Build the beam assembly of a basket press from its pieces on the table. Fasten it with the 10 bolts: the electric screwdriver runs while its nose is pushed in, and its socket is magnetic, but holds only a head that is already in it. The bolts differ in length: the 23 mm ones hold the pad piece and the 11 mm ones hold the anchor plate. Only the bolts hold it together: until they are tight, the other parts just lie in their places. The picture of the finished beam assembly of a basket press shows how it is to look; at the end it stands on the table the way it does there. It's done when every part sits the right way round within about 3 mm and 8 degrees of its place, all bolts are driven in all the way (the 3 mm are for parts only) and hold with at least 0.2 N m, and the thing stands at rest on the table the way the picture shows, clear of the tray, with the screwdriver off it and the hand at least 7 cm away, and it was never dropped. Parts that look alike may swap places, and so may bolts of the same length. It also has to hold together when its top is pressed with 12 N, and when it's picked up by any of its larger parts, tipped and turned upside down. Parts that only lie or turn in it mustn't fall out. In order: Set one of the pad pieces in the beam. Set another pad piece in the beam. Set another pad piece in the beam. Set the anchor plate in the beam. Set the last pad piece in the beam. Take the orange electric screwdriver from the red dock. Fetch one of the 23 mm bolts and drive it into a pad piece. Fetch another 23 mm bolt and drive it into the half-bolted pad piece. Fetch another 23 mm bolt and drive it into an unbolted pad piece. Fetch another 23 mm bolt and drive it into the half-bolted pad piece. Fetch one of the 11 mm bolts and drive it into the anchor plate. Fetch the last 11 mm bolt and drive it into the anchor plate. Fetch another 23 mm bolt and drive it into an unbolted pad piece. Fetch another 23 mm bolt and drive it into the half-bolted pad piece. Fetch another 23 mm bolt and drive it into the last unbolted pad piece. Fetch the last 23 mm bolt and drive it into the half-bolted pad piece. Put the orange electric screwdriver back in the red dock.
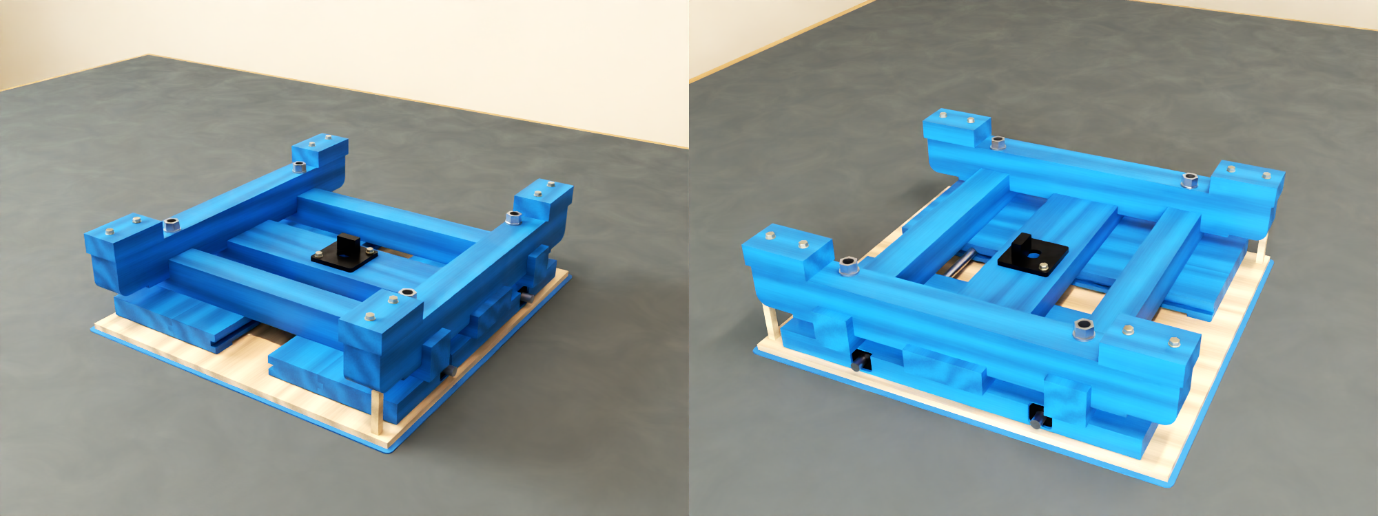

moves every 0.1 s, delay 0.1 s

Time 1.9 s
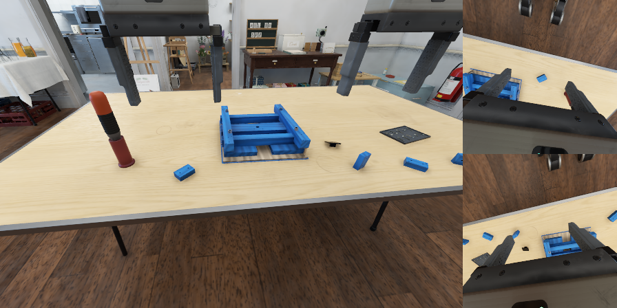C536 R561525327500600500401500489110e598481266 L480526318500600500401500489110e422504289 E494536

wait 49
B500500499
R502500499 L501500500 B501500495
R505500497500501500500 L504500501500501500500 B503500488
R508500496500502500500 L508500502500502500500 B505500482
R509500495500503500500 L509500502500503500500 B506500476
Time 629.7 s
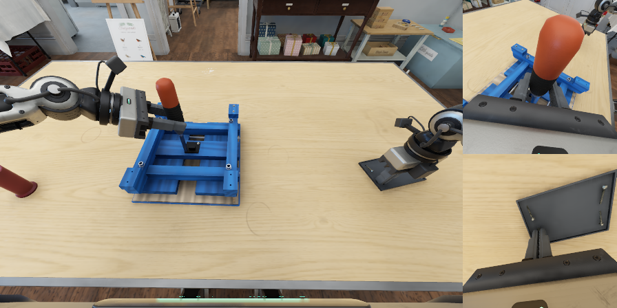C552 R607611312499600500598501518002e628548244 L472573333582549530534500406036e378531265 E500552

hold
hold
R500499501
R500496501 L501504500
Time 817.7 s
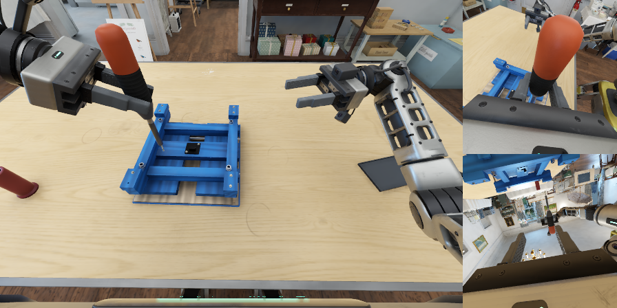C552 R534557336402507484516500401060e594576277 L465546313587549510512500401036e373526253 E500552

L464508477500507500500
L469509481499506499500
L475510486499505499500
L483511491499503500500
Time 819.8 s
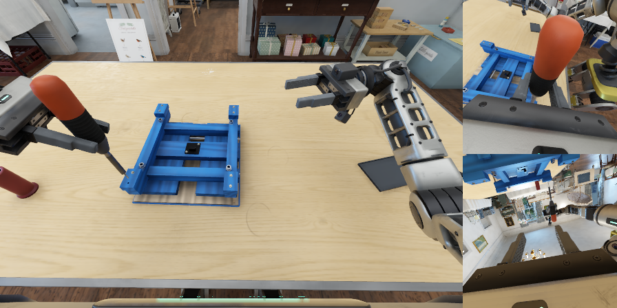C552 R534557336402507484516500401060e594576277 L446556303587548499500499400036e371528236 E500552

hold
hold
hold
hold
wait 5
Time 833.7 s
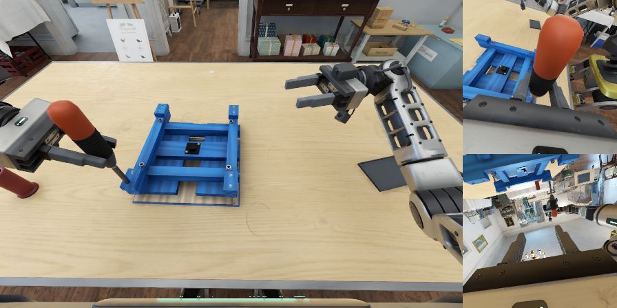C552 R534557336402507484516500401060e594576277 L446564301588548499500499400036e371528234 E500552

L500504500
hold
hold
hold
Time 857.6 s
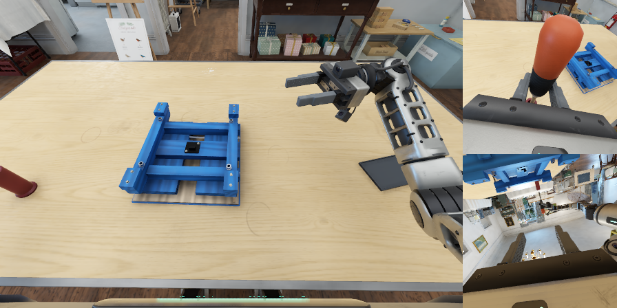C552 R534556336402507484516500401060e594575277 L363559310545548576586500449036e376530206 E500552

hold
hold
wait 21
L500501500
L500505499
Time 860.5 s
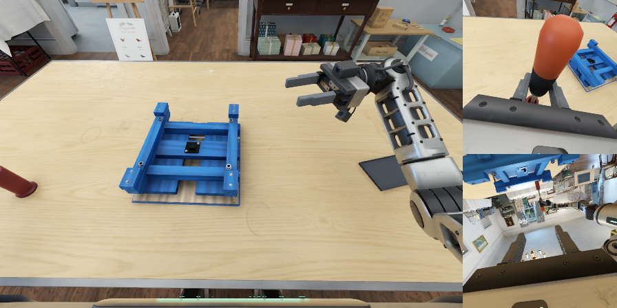C552 R534556336402507484516500401060e594575277 L362565310545548576586500449036e376531207 E500552

L500528500
L500525499e500508504
Re500498499 L500519499
L500514499e499503503
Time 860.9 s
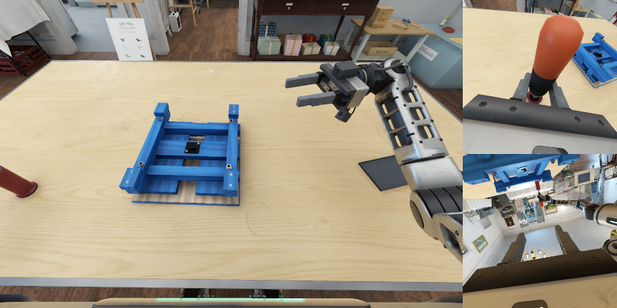C552 R534556336402507484516500401060e594575276 L362578310545548576586500449036e376534209 E500552

L501511499
L501506500
L500504500
L500502500
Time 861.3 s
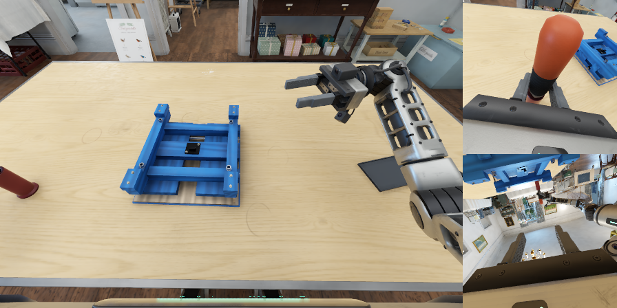C552 R534557336402507484516500401060e594576277 L363584310545548576586500449036e375536210 E500552

L500501499
hold
hold
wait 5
L500501499500500499528
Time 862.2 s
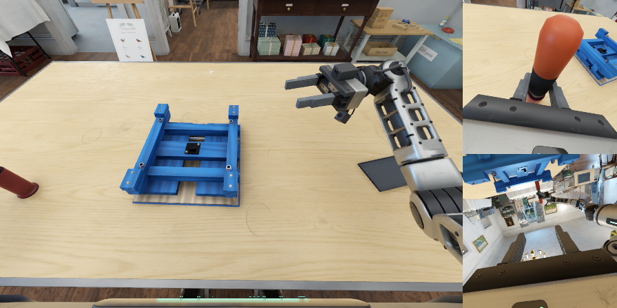C552 R534557336402507484516500401060e594576277 L362584310545547576586500449036e375536210 E500552

hold
hold
hold
hold
L498498499
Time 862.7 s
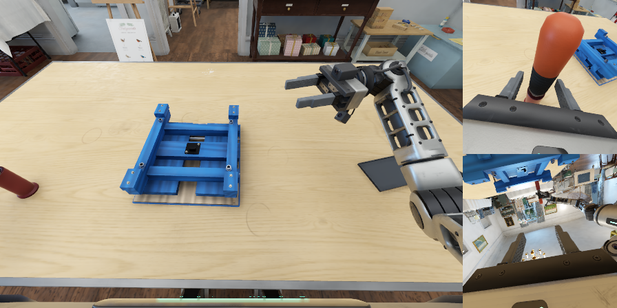C552 R534557336402507484516500401060e594576277 L362585310545547576586499449064e375536210 E500552

L496497495
L494497490
L492496485
L489493480
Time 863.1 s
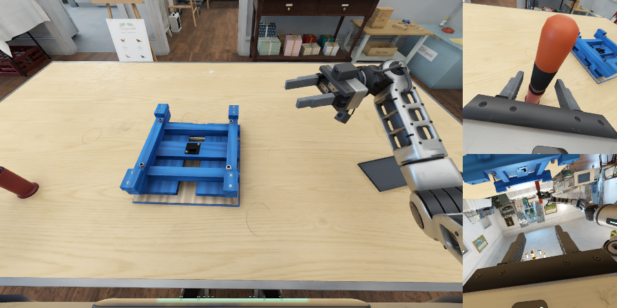C552 R534557336402507484516500401060e594576277 L360583306545547576586499449064e376536209 E500552

L486491476
L487491476
L489493479
L492495484
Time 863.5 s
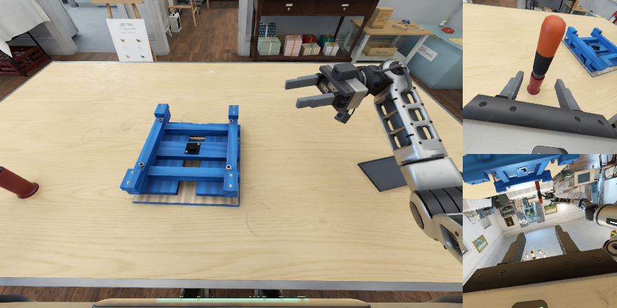C552 R534557336402507484516500401060e594576277 L355580296545547576586500449064e378536204 E500552

L494496490
L496498495
hold
hold
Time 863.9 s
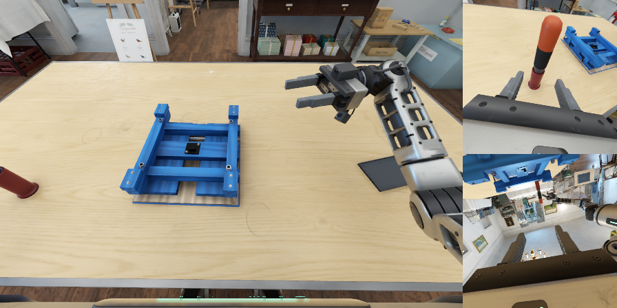C552 R534557336402507484516500401060e594576277 L352578292545547576586500449064e378535202 E500552

L501500500
hold
hold
hold
hold
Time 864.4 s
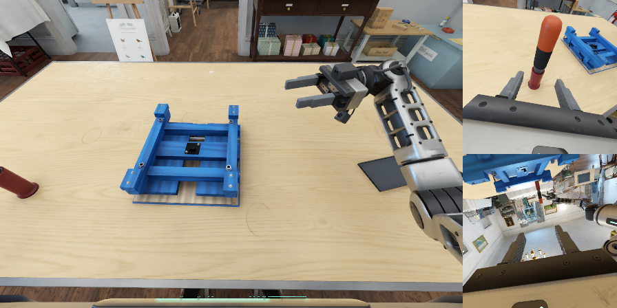C552 R534557336402507484516500401060e594576277 L353578292545547576586500449064e378535202 E500552

hold
hold
hold
hold
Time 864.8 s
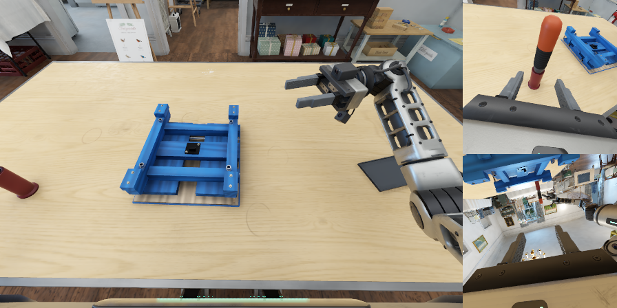C552 R534557336402507484516500401060e594576277 L352578292545547576586500449064e378535202 E500552

hold
hold
hold
hold
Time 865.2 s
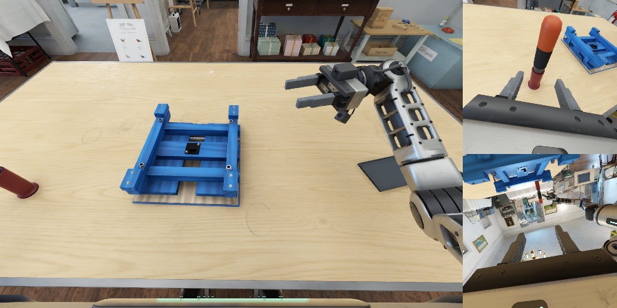C552 R534557336402507484516500401060e594576277 L352578292545547576586500449064e378535202 E500552

done
